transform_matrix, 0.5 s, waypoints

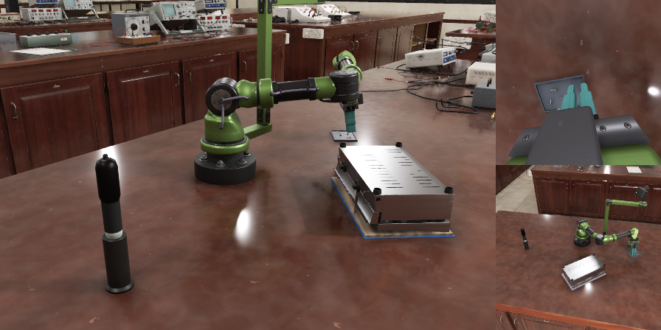R 134 487 46, 14 10 -98, 58 -82 0, 12. Camera 789 -906 479, -58 74 -35, 79 62 0
matrix: 0.804 0.578 0.140 0.134 0.568 -0.816 0.104 0.487 0.174 -0.004 -0.985 0.046; gripper: 0.012

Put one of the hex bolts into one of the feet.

matrix: 0.805 0.576 0.144 0.124 0.567 -0.817 0.101 0.530 0.176 0.000 -0.984 0.091
